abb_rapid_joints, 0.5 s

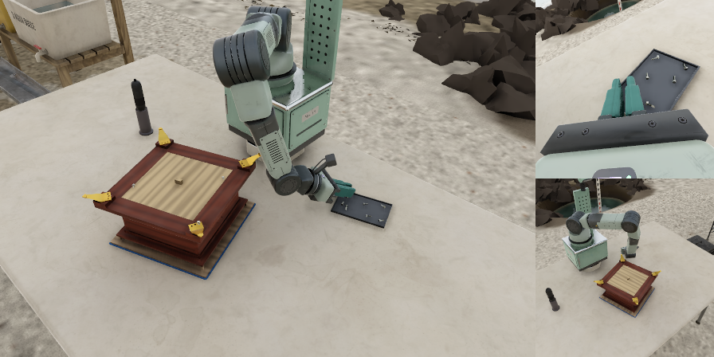R joints -32 73 17 117 67 44 -2, 56 322 795, -79 40 -47, 45 89 0, 10. Camera 862 762 1583, -56 -52 -64, -68 73 0
MoveAbsJ [-32.4,72.9,16.7,117.1,66.7,43.5,-2.0], vmax, fine, tool0;
g_MoveTo 10.0;

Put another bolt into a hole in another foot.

MoveAbsJ [-32.4,74.1,16.6,116.2,66.7,43.4,-2.4], vmax, fine, tool0;
